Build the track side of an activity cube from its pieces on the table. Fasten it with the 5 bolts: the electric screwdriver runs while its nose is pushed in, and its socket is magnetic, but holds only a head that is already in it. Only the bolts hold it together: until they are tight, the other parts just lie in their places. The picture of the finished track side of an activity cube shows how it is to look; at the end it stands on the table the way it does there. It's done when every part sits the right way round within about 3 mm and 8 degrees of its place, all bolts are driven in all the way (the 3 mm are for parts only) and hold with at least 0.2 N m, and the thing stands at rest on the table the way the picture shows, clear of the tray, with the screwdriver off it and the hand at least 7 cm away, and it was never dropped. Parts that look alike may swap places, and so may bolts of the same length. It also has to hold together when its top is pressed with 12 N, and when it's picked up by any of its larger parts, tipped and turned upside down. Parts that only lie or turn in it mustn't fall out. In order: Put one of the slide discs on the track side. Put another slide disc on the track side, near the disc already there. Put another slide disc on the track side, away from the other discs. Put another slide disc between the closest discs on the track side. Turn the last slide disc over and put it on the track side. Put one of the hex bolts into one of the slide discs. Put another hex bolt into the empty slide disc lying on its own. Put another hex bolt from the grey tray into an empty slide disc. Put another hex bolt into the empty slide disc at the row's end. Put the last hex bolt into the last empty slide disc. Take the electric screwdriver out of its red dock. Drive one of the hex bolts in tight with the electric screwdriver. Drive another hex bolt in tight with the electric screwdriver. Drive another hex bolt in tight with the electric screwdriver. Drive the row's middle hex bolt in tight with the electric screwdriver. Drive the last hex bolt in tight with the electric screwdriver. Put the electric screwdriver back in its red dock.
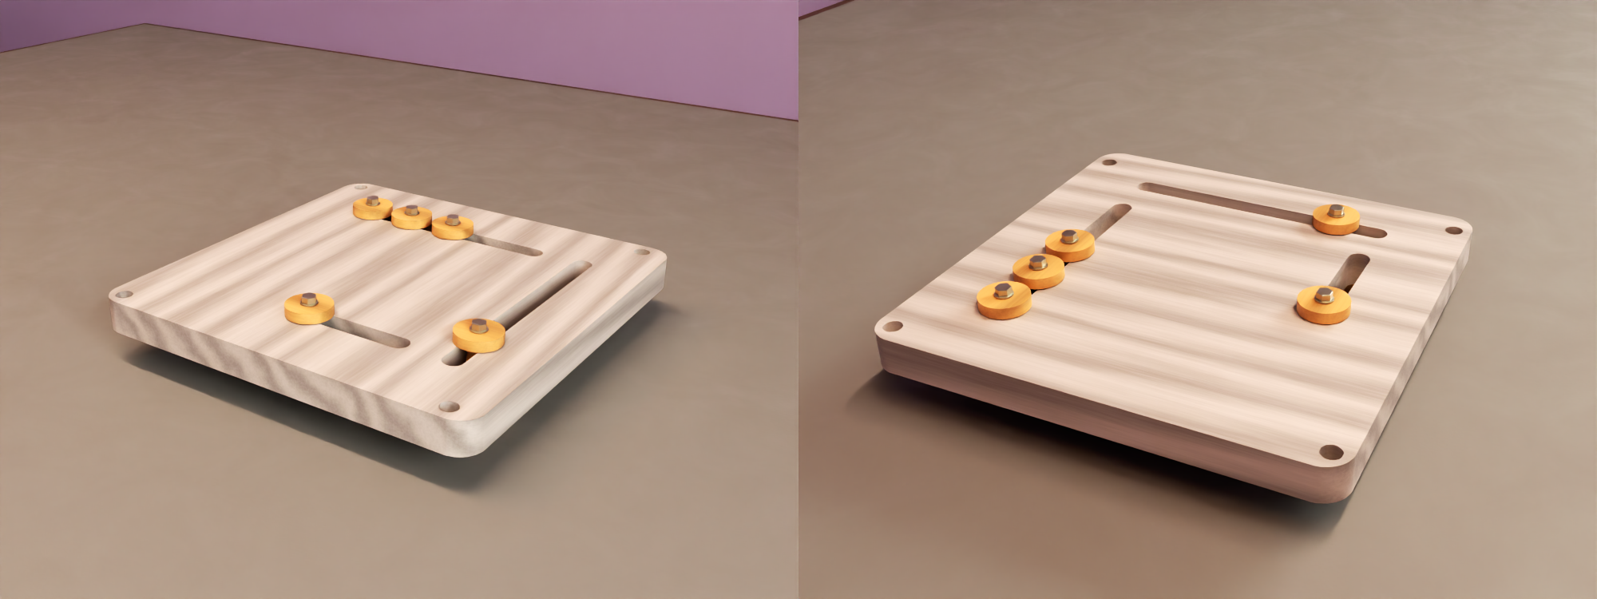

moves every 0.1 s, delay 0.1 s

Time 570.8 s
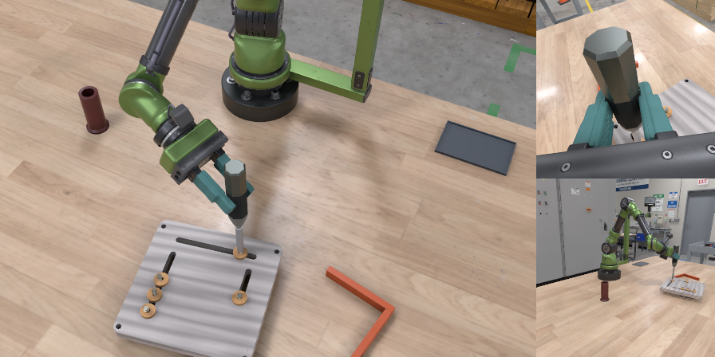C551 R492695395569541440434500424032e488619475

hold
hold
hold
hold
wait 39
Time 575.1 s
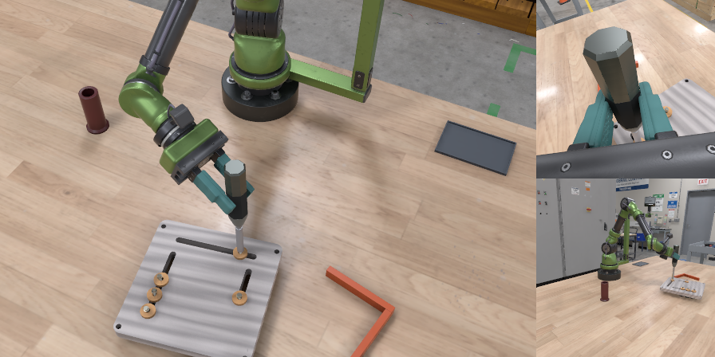C551 R492695395569541440434500424032e488619475

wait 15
R500502500
R499503501
R499504501
hold
hold
R500504501
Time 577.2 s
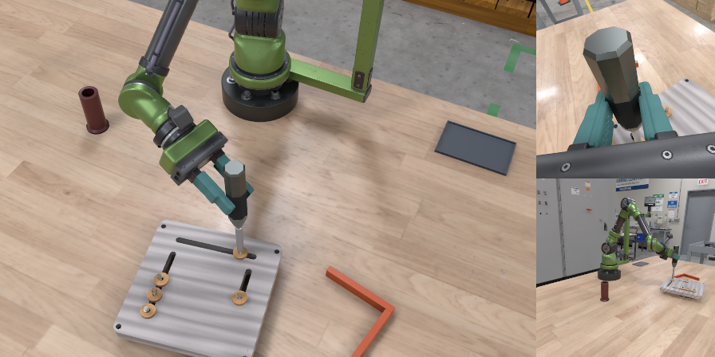C551 R492695395569541440435500424032e488620474

hold
hold
R499504501
hold
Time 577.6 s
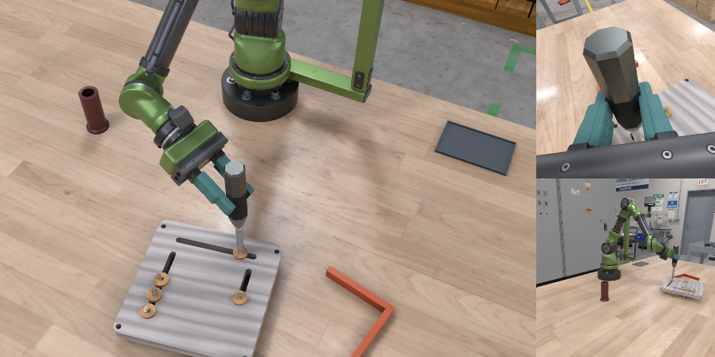C551 R492696395569541440434500424032e488620474

hold
R500504500
hold
R500504501
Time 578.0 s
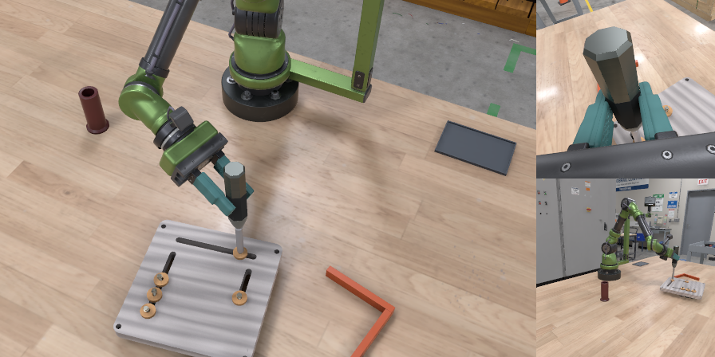C551 R492696395569541440435501424032e488620474

hold
R499504501
hold
R499504500
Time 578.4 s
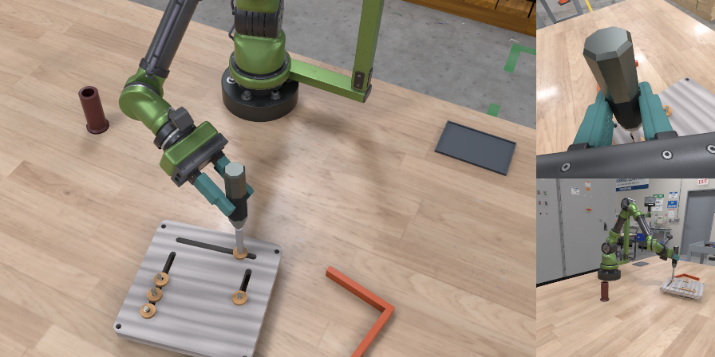C551 R492696395569541440435500424032e488620474

R499504500
R499504500
hold
R498504500
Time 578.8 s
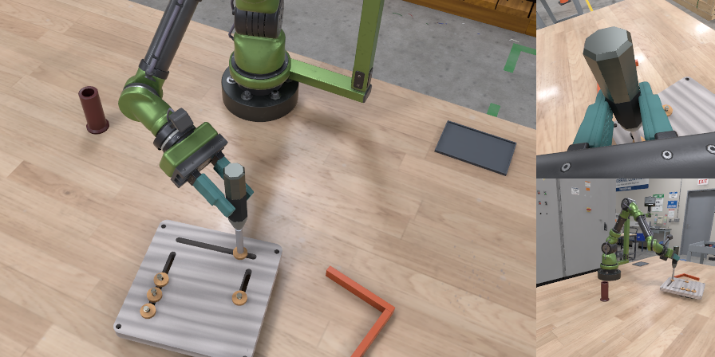C551 R492697395569541441435501424032e488620473

hold
R498504500
hold
R498504499
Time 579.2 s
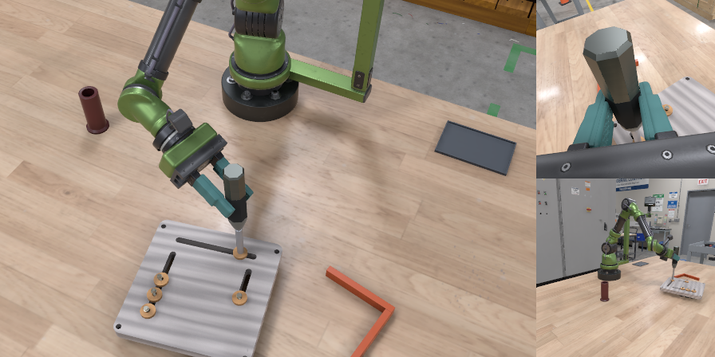C551 R491697395570541441435501424032e488620473

R498504499
hold
R498504500
hold
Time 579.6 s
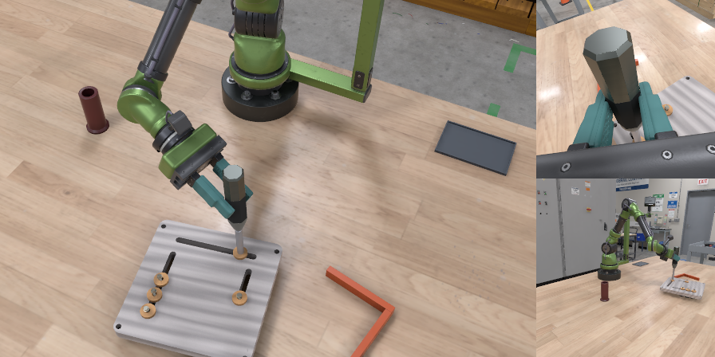C551 R491697395570541441435502424032e487621473

hold
R497504499
hold
hold
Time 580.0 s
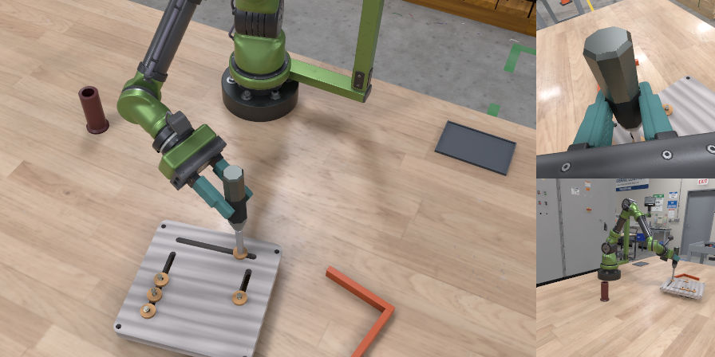C551 R491697395570541441435502424032e487621472

hold
R498504500
hold
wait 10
Re481497512
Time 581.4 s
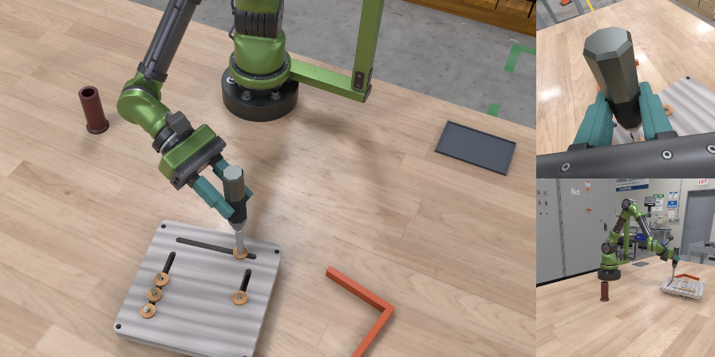C551 R491697395570541441435502424032e487621472

hold
hold
hold
hold
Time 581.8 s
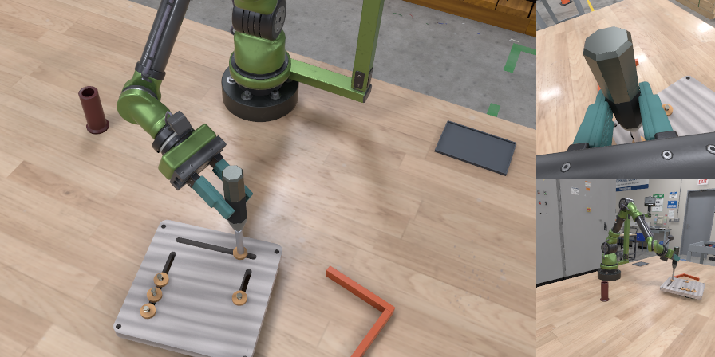C551 R491697395570541441435502424032e482620475

hold
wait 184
R500501500
R502499501
R500499500501500501500
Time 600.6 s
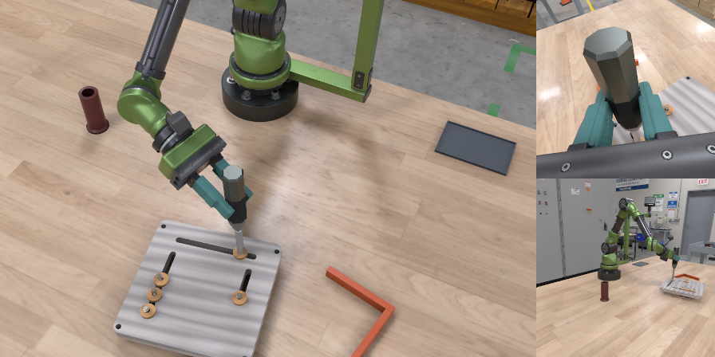C551 R491697395570541441435502424032e483620475

R496500498502500497500
R491501496504500493500
R488501495505500491500
R486502494506501489500
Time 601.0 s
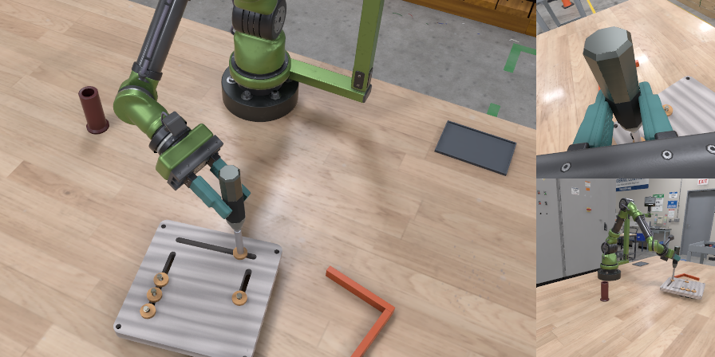C551 R490696394571539442435506424032e481621474

R484503493506501487500
R482504492507500485500
R483505492507500485500
R485505494506501487500
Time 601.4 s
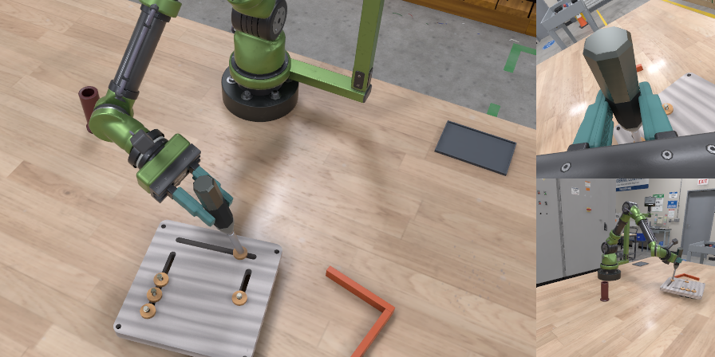C551 R483697391578530445438524425032e474627467

R488505495505501489500
R492504496504500492500
R496502498503500495500
R498498498
